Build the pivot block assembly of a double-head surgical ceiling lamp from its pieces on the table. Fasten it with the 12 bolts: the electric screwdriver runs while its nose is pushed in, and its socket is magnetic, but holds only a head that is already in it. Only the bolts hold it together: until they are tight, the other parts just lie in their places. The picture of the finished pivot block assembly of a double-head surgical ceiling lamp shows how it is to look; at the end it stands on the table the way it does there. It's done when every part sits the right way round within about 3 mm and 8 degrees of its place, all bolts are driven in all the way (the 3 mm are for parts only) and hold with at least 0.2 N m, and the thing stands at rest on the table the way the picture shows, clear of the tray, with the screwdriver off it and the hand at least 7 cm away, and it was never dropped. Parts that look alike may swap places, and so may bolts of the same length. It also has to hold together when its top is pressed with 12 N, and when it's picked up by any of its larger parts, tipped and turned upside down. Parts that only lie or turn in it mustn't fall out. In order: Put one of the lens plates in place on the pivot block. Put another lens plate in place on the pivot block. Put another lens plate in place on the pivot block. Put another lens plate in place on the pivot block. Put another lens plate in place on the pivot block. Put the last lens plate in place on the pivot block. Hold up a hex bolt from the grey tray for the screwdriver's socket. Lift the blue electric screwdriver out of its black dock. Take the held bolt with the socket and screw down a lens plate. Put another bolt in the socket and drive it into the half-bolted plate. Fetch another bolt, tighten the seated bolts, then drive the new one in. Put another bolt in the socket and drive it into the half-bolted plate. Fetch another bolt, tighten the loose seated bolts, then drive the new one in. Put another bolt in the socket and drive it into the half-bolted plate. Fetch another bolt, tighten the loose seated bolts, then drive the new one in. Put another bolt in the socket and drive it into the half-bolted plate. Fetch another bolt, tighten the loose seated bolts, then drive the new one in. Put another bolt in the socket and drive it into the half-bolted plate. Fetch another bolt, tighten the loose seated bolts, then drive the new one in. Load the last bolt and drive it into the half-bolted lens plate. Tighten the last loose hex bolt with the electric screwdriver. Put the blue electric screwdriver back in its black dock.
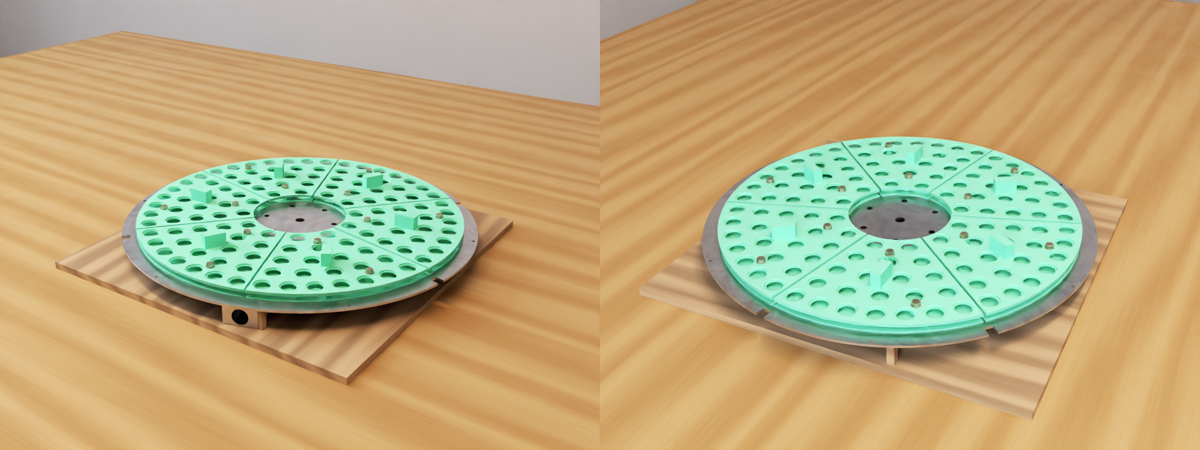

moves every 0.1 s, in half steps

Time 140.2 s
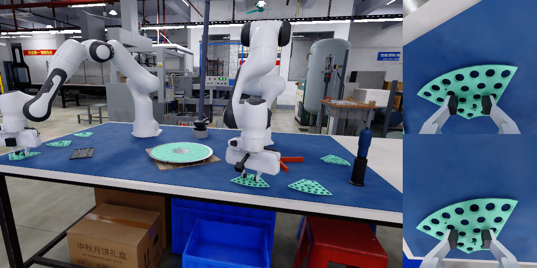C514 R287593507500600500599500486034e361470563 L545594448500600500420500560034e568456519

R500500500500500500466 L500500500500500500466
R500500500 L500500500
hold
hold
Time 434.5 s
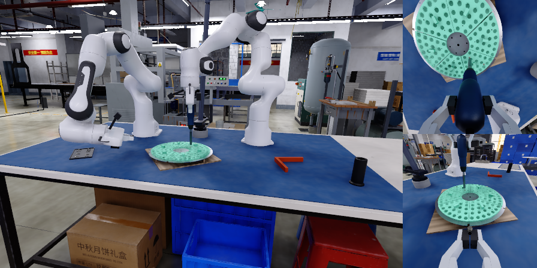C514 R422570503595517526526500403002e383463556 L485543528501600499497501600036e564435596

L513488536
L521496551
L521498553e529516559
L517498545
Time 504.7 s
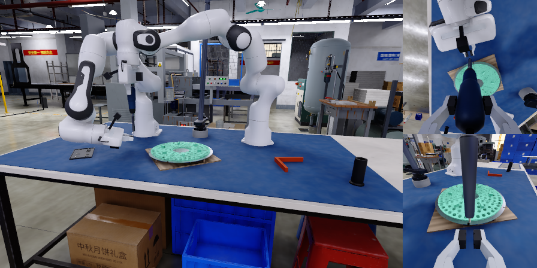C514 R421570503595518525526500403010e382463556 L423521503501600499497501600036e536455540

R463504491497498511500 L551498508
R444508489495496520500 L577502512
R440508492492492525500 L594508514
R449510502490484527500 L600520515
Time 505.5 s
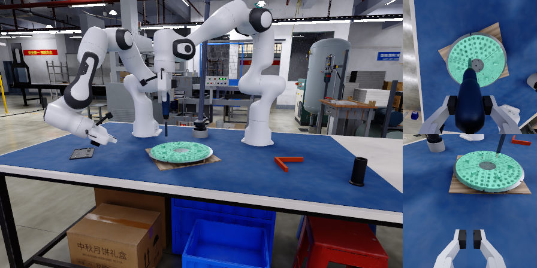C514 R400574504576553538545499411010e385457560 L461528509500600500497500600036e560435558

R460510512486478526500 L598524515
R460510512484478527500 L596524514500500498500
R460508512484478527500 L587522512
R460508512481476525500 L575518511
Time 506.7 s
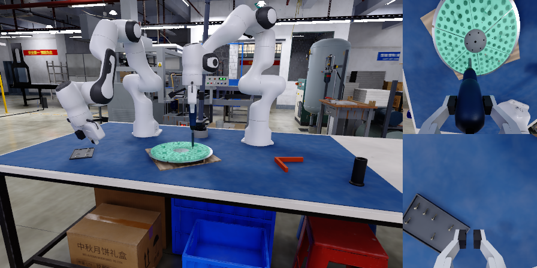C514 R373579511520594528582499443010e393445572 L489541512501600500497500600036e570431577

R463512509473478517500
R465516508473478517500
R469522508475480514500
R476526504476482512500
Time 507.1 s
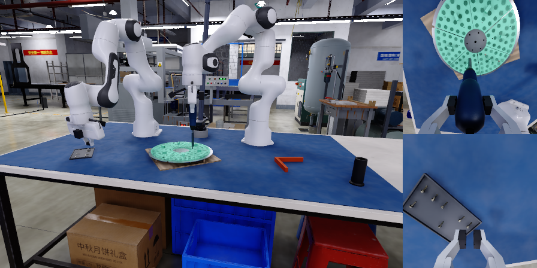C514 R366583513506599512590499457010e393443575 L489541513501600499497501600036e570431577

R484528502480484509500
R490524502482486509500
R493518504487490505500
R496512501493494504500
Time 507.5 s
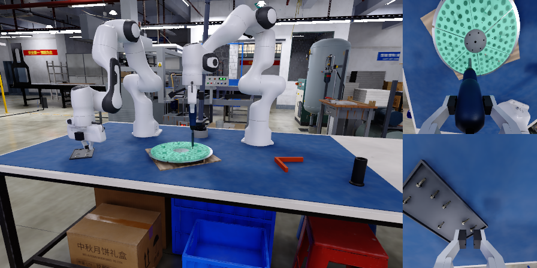C514 R364587513501600501594500465010e391445573 L488541513501600499497501600036e570431577

R498506499496486501500
R500502500498470500500
R500502500498446500500
R500500500500422500500
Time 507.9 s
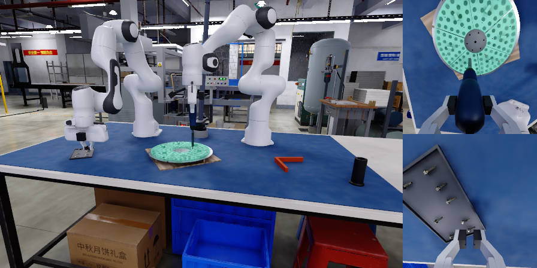C514 R363588513500600499599500488010e389445573 L488541513501600499497501600036e570431577

R500500502500408500500
R500500500500406500500
R500500500500406500500
R500500500500406498500
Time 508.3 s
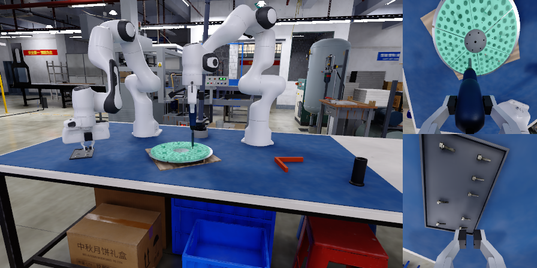C514 R364588513500600500577500563010e385445575 L488541513501600499497501600036e570431577

R500500500500406498500
R500500500500406500500
R500500500500406500500
R500500500500406498500
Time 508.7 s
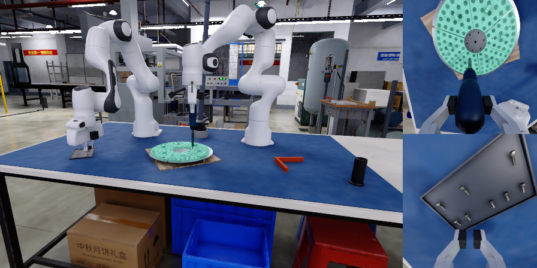C514 R364588513500600501516499599010e380446577 L488541513501600499497501600036e570431577

R498500500500420498500
R498500500500442500500
R500502500500466500500
hold
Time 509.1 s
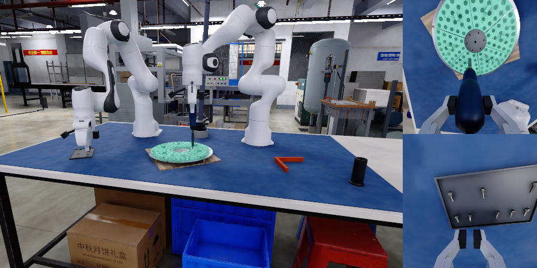C514 R364588513500600501477499597010e377446579 L488541513501600499497501600036e570431577

R500500500
hold
hold
R500500500500500500500
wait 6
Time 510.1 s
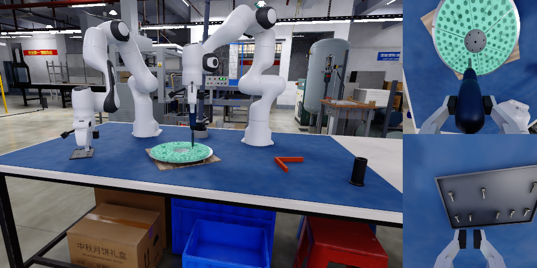C514 R364588513500600501477499597010e376446579 L488541513501600499497501600036e570431577

hold
hold
hold
hold
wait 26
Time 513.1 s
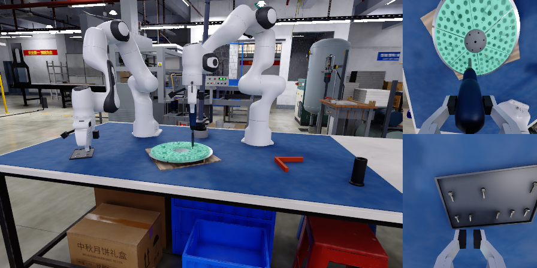C514 R364588513500600501477499597010e376446579 L488541513501600499497501600036e570431577

hold
hold
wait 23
R500502502500498500500 L500500500
R500506502500494500500 L500506500
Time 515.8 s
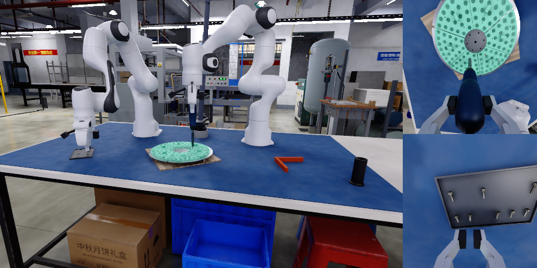C514 R364588513500600501476499597010e376446579 L488541513501600499497501600036e570431577

R500512502500490500500 L500508500
R500516502500488500500 L500506500
R500518502500490500500 L498504500
R502518500 L500504500
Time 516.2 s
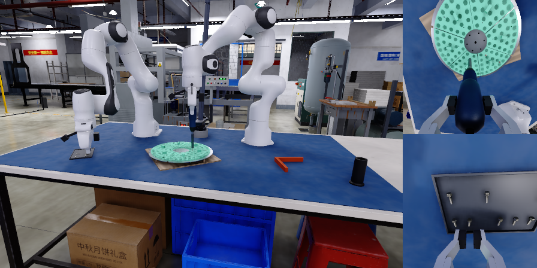C514 R364592513500600501469499595010e375448577 L488543513501600499497501600036e569431576

R502516500 L500504500
R500510500 L500502500
R500506500 L500502500
R500506500 L500504500
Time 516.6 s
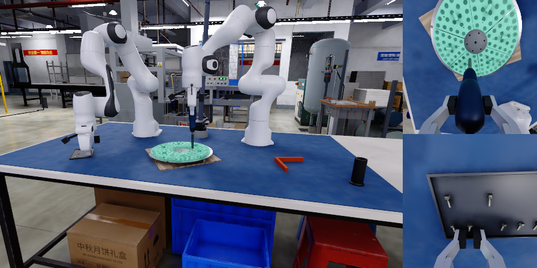C514 R364594513500600501469499595010e374450575 L488543512501600499497501600036e569431575

hold
R500502500
hold
L502504500
hold
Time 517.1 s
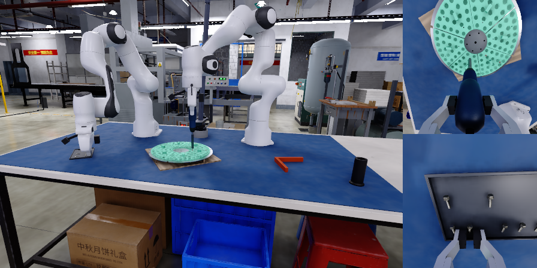C514 R364594513500600501469499595010e374450574 L488543512501600500497500600036e569431575

hold
L500504502
hold
hold
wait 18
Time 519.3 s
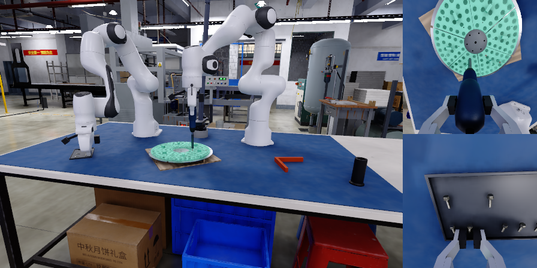C514 R364594513500600501469499595010e374450575 L488543513501600499497501600036e569431575

R500500500500500500503
R500500500500500500503 L500502500
R500502500500500500495 L500500500
L502498500
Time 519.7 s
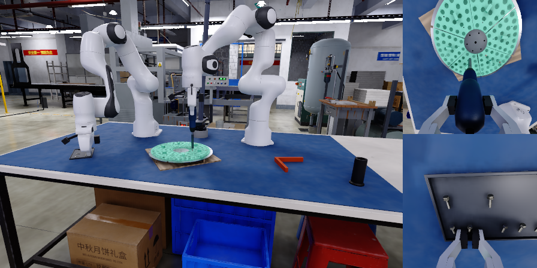C514 R364594513500600501469499595006e374450574 L488543512501600499497501600036e569431575

R498502500 L502496500
L500496500
R496500499 L500496502
R496502499
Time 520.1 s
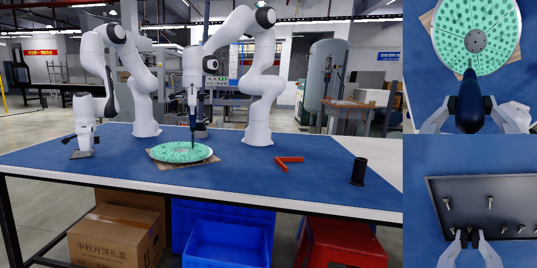C514 R363595513500600500469499595006e373450574 L489543513501600499497501600036e569431576

R498502499500500500494 L500500500
L500502500
R500502500 L500502500
L500502500
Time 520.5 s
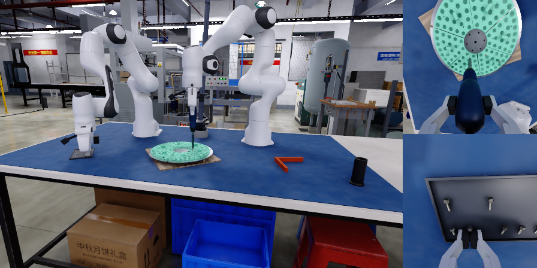C514 R363595513500600500469500595002e373450574 L489543513501600500497501600036e569431576

L500504500
L500506500
hold
hold
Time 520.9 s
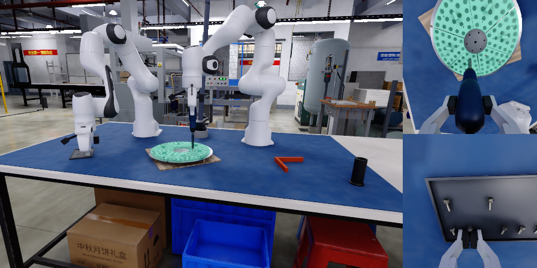C514 R363595513500600500469500595002e373450574 L488543513501600500497500600036e569431575

hold
hold
hold
hold
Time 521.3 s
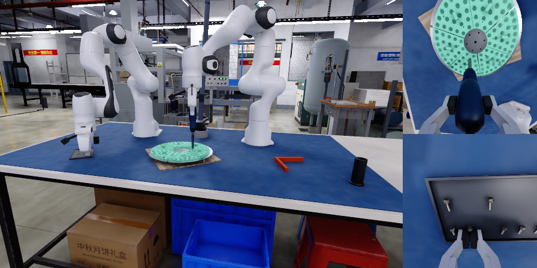C514 R363595513500600500469500595002e373450574 L488543513501600500497500600036e569431575

hold
hold
hold
hold
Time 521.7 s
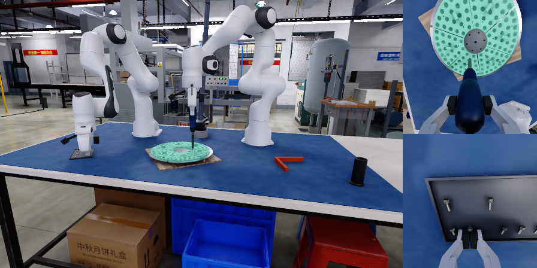C514 R363595513500600500469500595002e373450574 L488543513501600500497500600036e569431575

hold
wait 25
R500496500 L500502500
R500484502 L500498500
R500472500 L502494501
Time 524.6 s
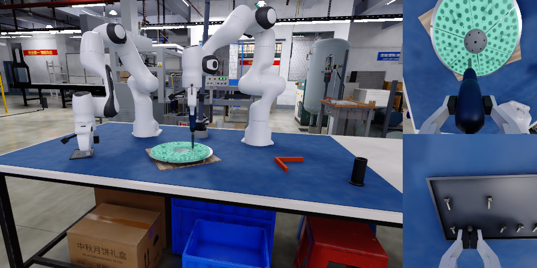C514 R363593513500600500469499595002e374449575 L488543513501600500497500600036e569431575

R500466500 L502492501
R500472500502508500500 L500490500
R500486500502526500500
R502498500500550500500 L498494500
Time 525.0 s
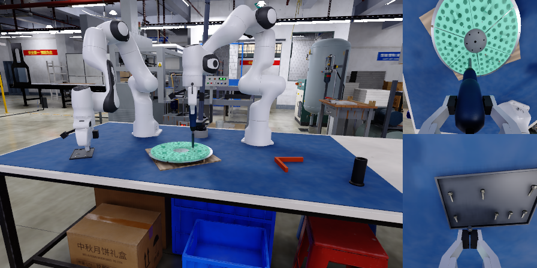C514 R363588513500600501478499597002e376446579 L489542513501600500497501600036e570431577

R502502500500576500500
R500500500500592500500
R500500500500596502500
R500500498500598502500
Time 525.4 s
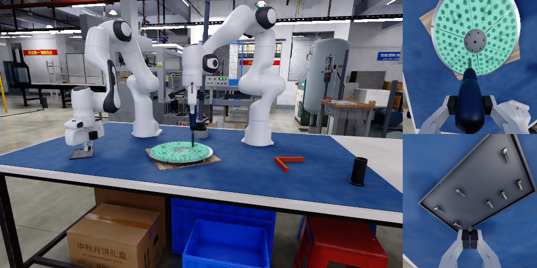C514 R363588513501600501542499591002e380446577 L489542513501600499497501600036e570431577

R500500498500598502500
R498500500500598500500
R500500500500598500500
R500500500500596502500
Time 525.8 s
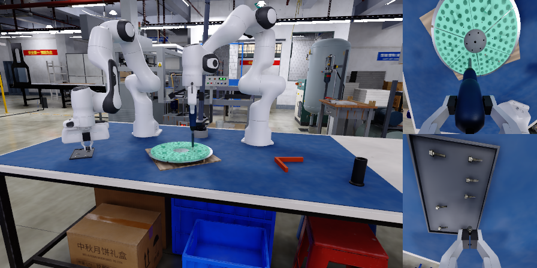C514 R363588513501600500589499546002e385445575 L489542513501600499497501600036e570431577

R502500500500596502500
R500500500500588500500
R500500500502566500500
R504498499504542501500
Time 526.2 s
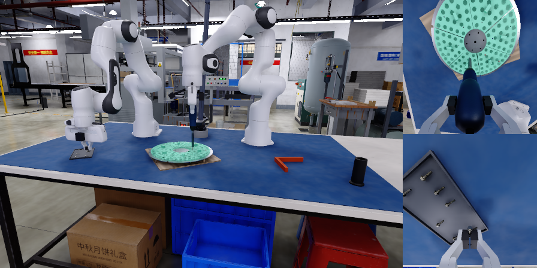C514 R363588513501600499597499474002e389445573 L489542513501600499497501600036e570431577

R510494500506520501500
R518486498511512495500
R530478495520514491500
R540472494526518490500
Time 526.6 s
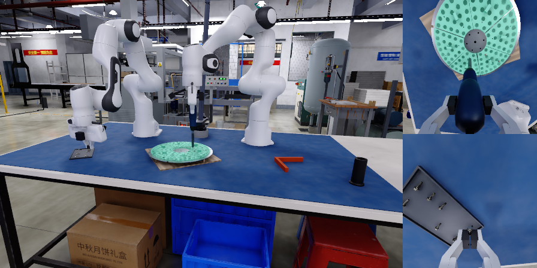C514 R367585513504600508592499460002e392444574 L489542513501600499497501600036e570431577

R544474495530520487500
R544478493529522485500
R546484493529522483500
R546488493528522481500
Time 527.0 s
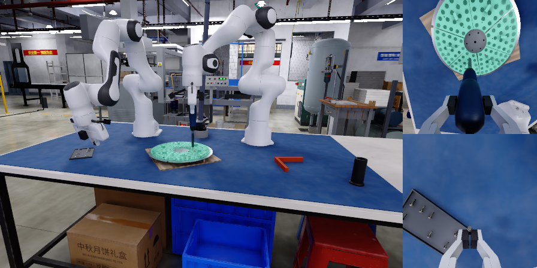C514 R376581511517595526584500445002e394444573 L489542513501600499497501600036e570431577

R546490493526522481500
R543490492526522479500
R543490492525522477500
R543490490523524478500
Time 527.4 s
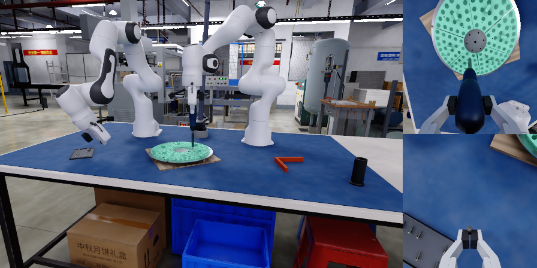C514 R386578510536585539573500432002e393448568 L489542513501600499497501600036e570431577

R545490489523522476500
R545490491522522474500
R543490492521524474500
R543490490518524473500
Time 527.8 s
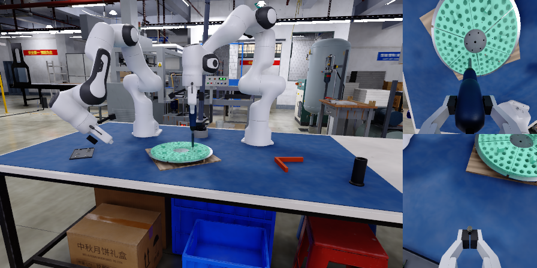C514 R394576508554572543562501422002e390452563 L489542513501600499497501600036e570431577

R543490490518524471500e487522481
R543490490518524471500
R545490489516522471500
R543490490513522470500
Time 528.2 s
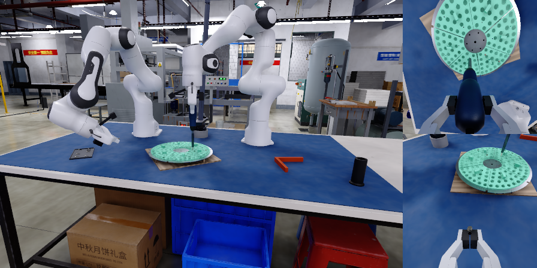C514 R405574505576552540546501411002e387457560 L489542513501600499497501600036e570431577

R544488487513524470500
R543488490513524470500
R543488492511522470500
R540490496508518473500
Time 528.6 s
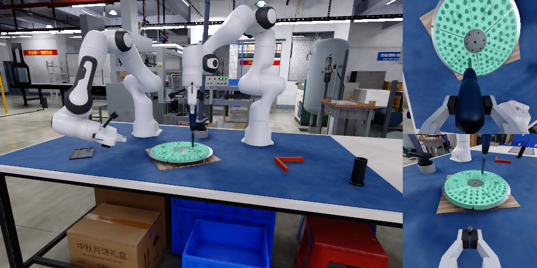C514 R414571503590531530531501405002e384460557 L489542513501600499497501600036e570431577

R538492503507510478500
R532494507504504483500
R522498507503502489500
R511498503
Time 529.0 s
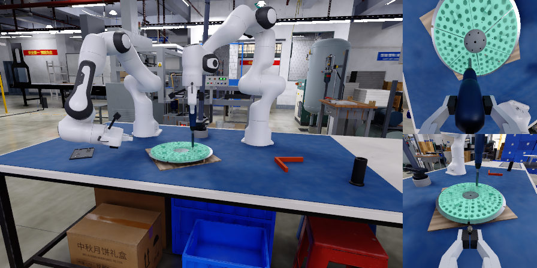C514 R421570503595518526526500404002e383462556 L488542513501600499497501600036e570431577

R504498501500500498500
hold
R500500500
hold
hold
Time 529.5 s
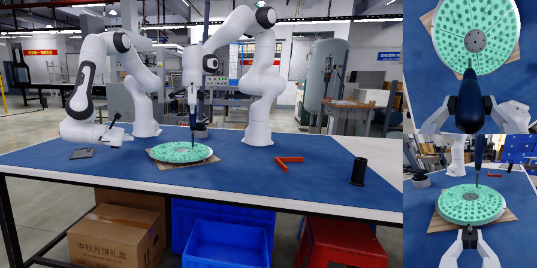C514 R422570503595517526526500404002e383462556 L489542513501600499497501600036e570431577

hold
hold
R500500500500502500500
hold
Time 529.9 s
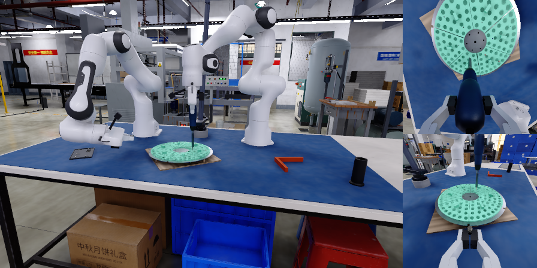C514 R422570503595517525526500403002e383462556 L489542513501600499497501600036e570431577

R500500500
hold
hold
hold
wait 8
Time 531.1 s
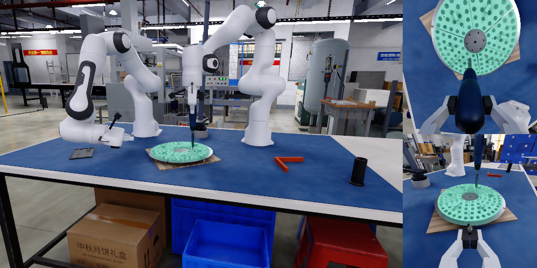C514 R422570503595517525525500403002e383462556 L489542513501600499497501600036e570431577

hold
hold
hold
hold
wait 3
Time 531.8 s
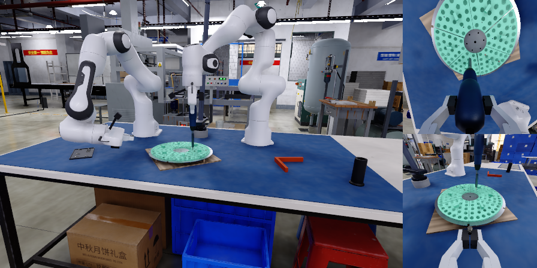C514 R422570503595517525525500403002e383462556 L489542513501600499497501600036e570431577

hold
L500502498
L499506496
L499506496
L500502498
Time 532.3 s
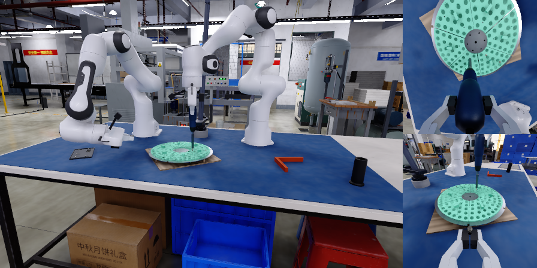C514 R422570503595517525525500403002e383462556 L488543512501600499497501600036e569431575

L500502500
L500504500
L500504500
hold
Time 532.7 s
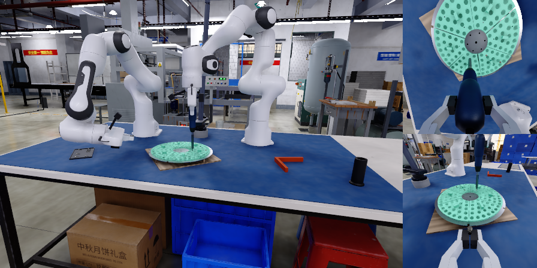C514 R422570503595517525525500403002e383462556 L488543512501600499497501600036e569431575

L500504502
hold
hold
hold
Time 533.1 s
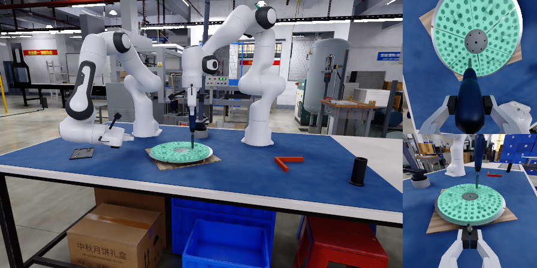C514 R422570503595517525525500403002e383462556 L488543512501600499497501600036e569431575

hold
hold
hold
hold
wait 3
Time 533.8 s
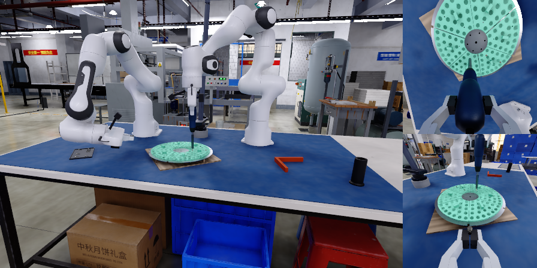C514 R422570503595517525525500403002e383462556 L488543512501600499497501600036e569431575

hold
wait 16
L502500500
L502498500
L500496500
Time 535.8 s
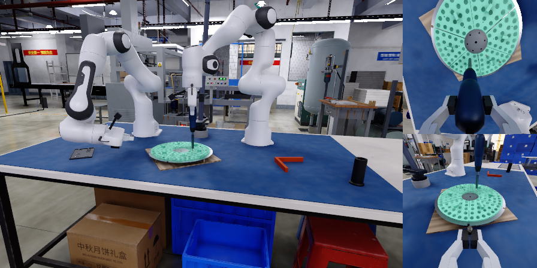C514 R422570503595517525525500403002e383462556 L488543512501600500497500600036e569431575

L500494502
hold
L500498502
L500502500
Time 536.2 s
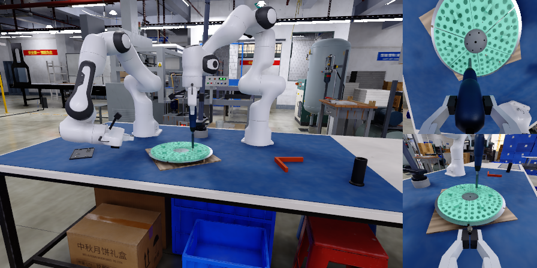C514 R422570503595517525525500403002e383462556 L489543512501600499497501600036e569431576

hold
L500502500
L500502500
L500504500
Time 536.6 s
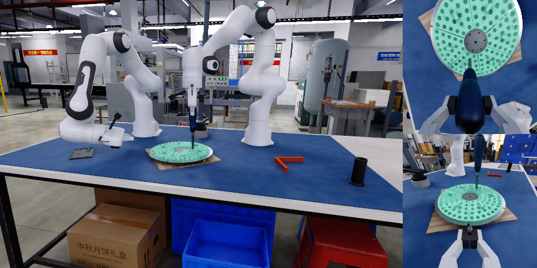C514 R422570503595517525525500403002e383462556 L489544512501600499497501600036e569431575

hold
hold
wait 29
L499500502
hold
